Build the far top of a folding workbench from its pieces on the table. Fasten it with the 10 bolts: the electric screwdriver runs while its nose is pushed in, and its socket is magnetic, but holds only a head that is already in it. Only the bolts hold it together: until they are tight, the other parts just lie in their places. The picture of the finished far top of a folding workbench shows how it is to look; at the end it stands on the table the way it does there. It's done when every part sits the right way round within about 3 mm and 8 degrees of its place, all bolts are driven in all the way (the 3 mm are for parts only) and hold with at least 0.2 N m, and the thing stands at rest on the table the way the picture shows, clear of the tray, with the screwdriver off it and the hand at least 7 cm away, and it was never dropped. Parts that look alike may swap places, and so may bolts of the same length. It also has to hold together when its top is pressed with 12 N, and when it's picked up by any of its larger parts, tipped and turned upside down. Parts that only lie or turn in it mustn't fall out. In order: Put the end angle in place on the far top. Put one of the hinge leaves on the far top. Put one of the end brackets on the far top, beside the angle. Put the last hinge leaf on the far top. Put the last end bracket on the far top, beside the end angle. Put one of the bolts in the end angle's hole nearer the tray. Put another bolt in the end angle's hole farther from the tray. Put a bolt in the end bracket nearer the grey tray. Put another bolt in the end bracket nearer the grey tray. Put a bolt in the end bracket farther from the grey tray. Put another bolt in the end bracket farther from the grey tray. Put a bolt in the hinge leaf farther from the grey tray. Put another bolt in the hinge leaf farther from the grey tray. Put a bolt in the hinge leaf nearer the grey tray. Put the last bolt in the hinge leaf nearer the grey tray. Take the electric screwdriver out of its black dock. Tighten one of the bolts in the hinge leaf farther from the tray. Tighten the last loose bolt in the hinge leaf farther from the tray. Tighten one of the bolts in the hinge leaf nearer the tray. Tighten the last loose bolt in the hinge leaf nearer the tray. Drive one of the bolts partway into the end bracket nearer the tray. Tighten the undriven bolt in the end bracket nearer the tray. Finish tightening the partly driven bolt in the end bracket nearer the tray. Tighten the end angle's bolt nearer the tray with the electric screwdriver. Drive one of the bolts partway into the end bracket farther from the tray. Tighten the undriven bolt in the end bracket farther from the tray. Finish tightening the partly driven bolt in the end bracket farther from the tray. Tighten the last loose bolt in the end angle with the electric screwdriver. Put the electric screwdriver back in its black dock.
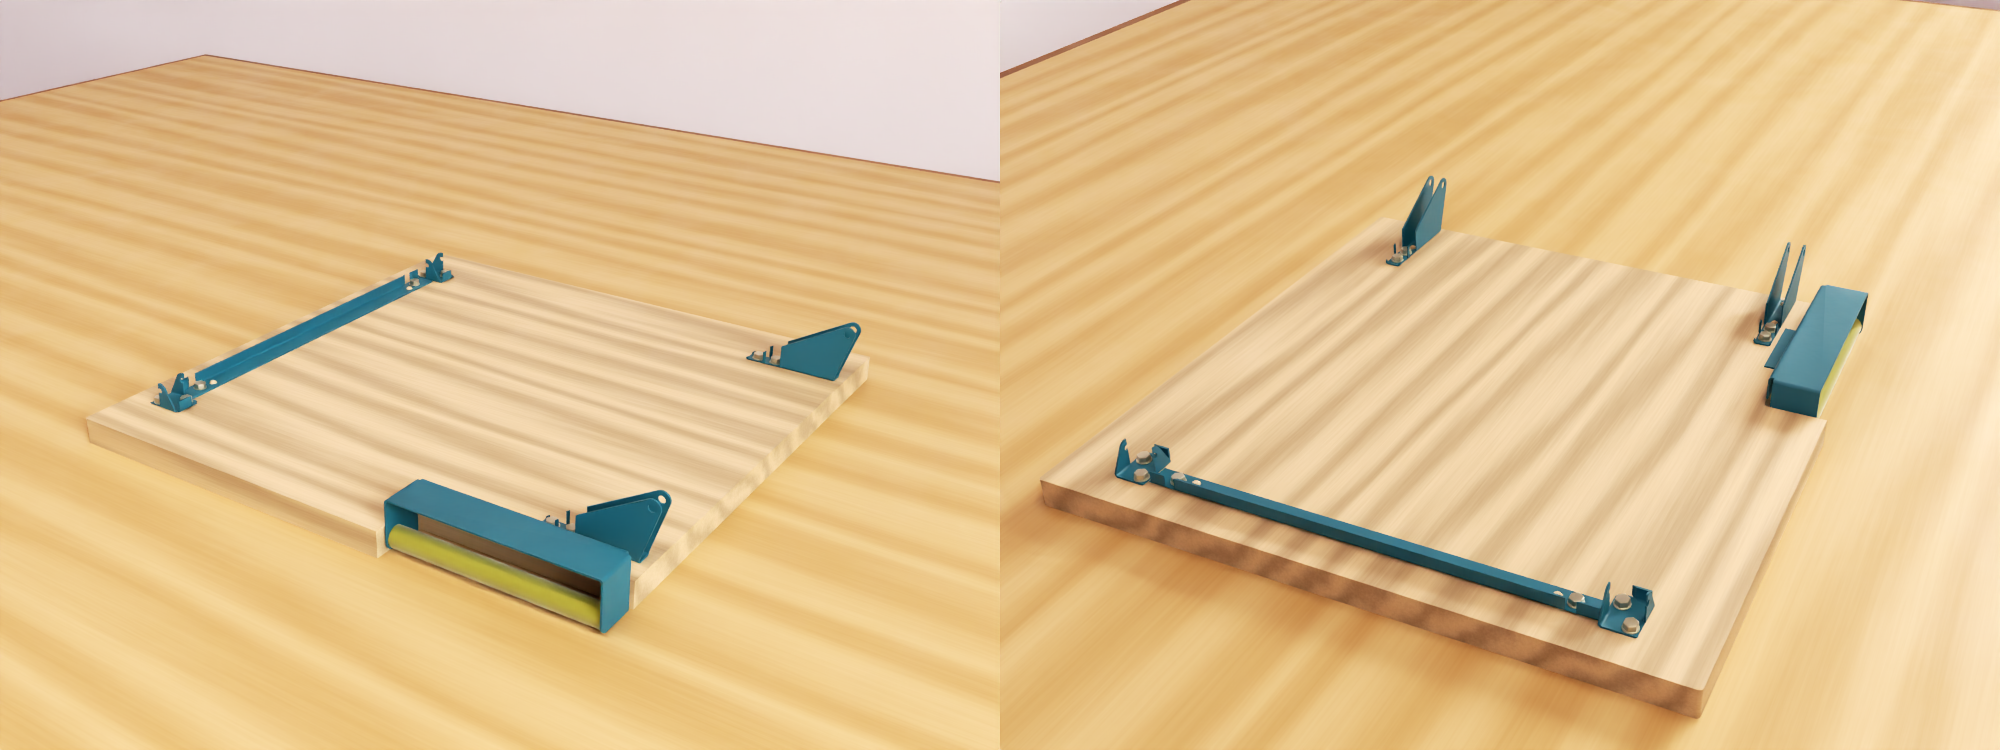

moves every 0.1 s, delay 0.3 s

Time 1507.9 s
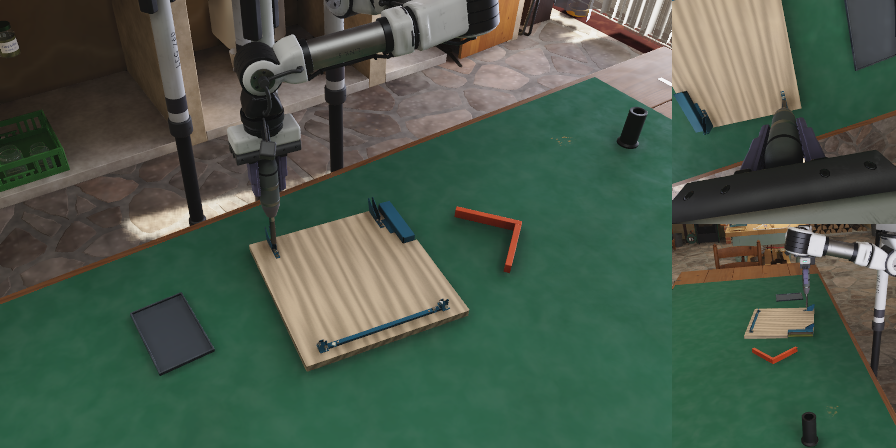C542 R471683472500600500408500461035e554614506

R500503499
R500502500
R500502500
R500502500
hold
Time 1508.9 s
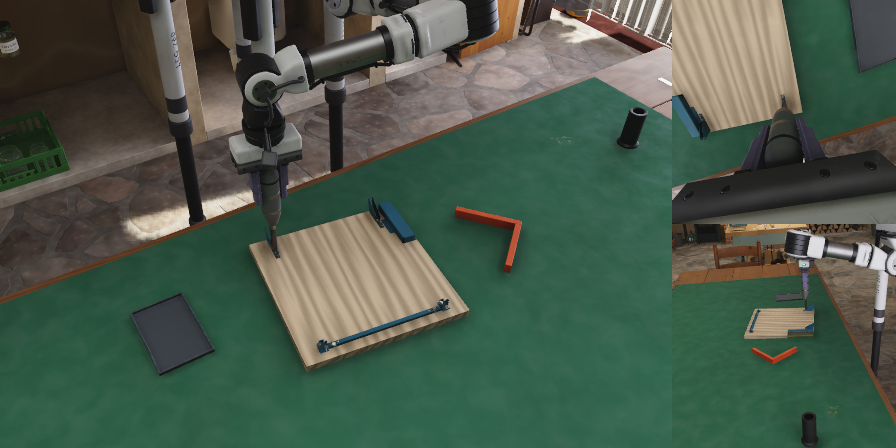C542 R472687471500600500408500461035e554616506

R500501500
hold
hold
hold
hold
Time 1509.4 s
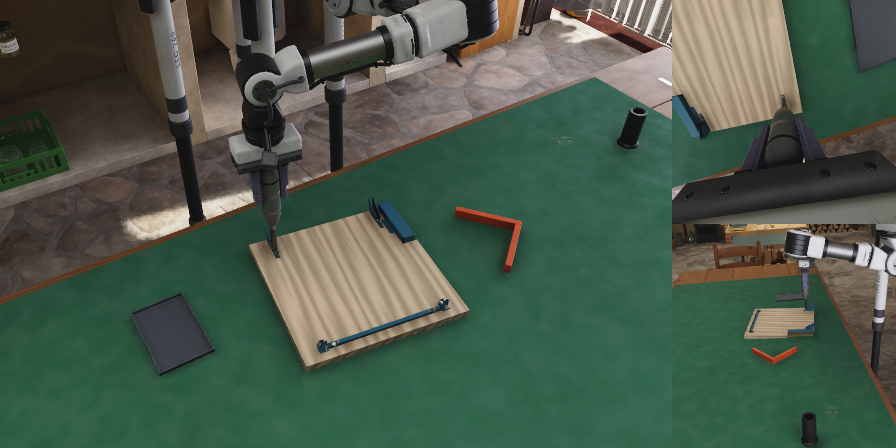C542 R472687471500600500408500461035e554616506

hold
hold
hold
hold
hold
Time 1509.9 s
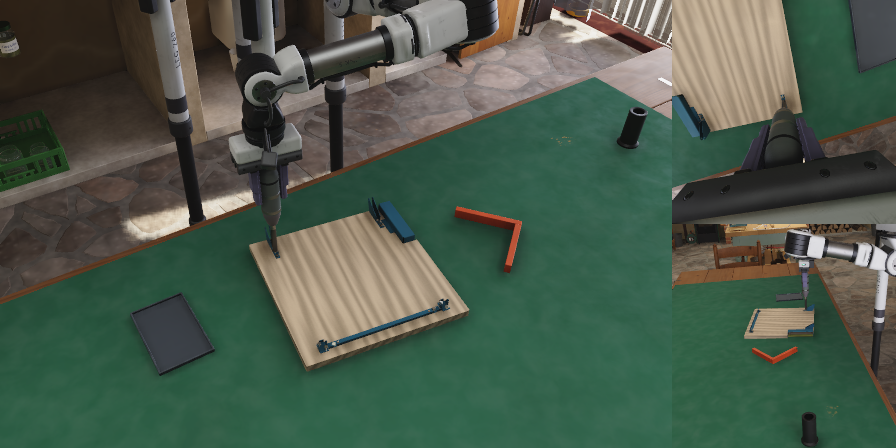C542 R472687471500600500408500461035e554616505

hold
hold
hold
hold
R500503500
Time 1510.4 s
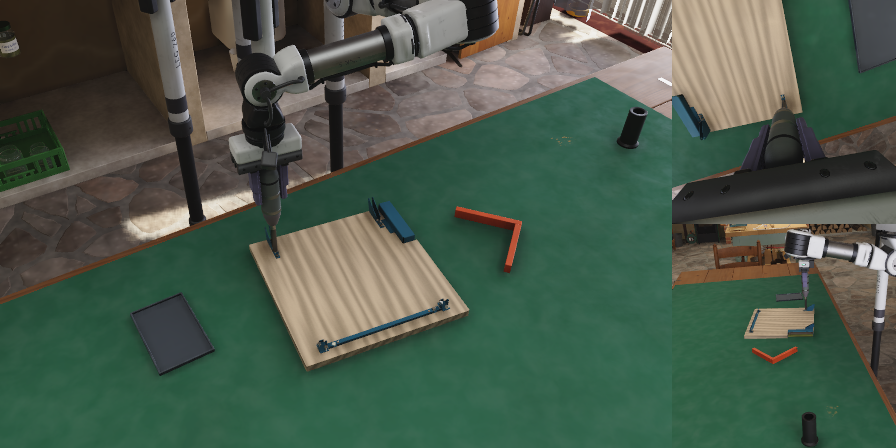C542 R472687471500600500408500461035e554616505

R500504500
R500504500
R500504500
hold
hold
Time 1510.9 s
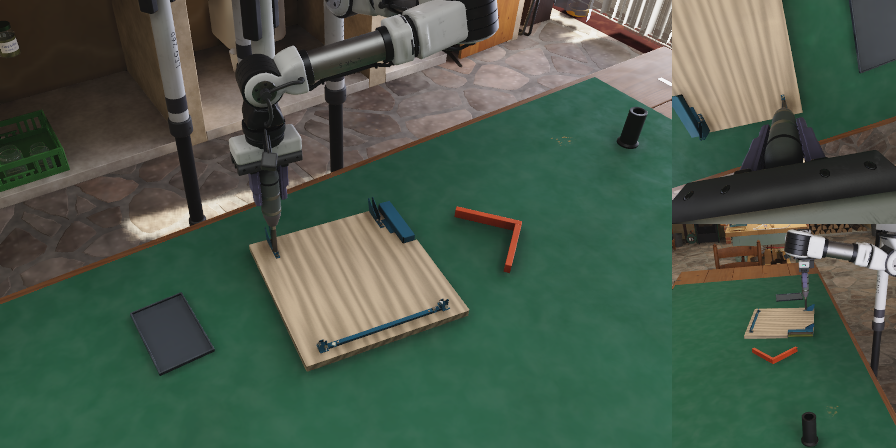C542 R472687471500600500408500461035e554616505

hold
hold
hold
hold
hold
